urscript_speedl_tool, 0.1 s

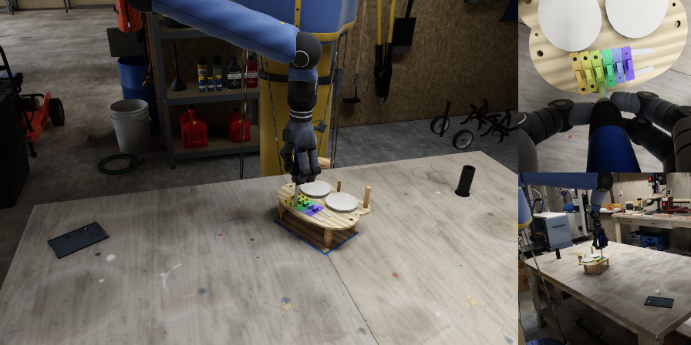R 106 605 1021, -1 100 -6, 44 -5 -89, 11, tips 0 -19 157, 15 15 159, -15 14 159. Base. Camera 793, 0 50 87, 100 0 0

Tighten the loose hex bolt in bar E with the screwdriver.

speedl(in_tool([-0.006, -0.004, 0.010, 0.00, 0.00, 0.00]), a=5)
rq_move(254)
set_thumb([0.000, 0.000, 0.000])
set_index([0.000, 0.000, 0.000])
set_middle([0.000, 0.000, 0.000])
set_base([0.000, 0.000, 0.00])
